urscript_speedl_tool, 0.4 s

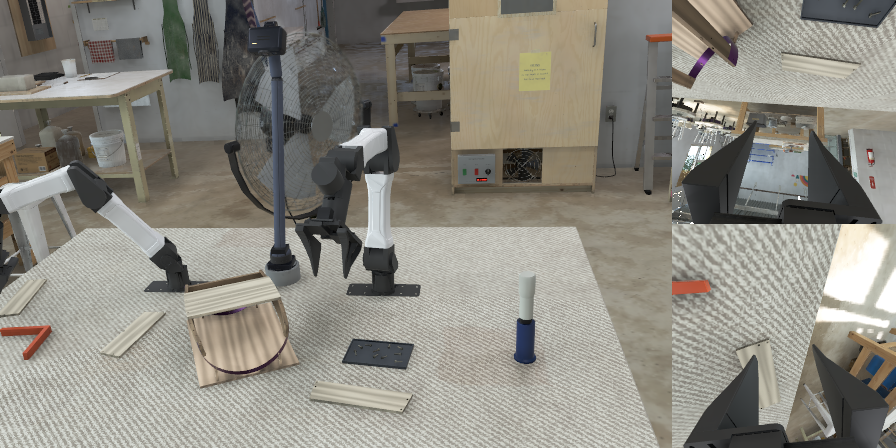R -1016 760 1586, -35 93 12, -93 -33 -15, 71. L -61 625 1284, -24 71 -66, 92 -4 -38, 68. Camera 852, -3 37 93, 100 8 0

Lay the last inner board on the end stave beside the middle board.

speedl(in_tool([-0.204, -0.079, 0.064, 0.62, -0.50, 0.06]), a=5) # right
rq_move(18) # right
speedl(in_tool([0.000, 0.000, 0.000, 0.00, 0.00, 0.00]), a=5) # left
rq_move(25) # left
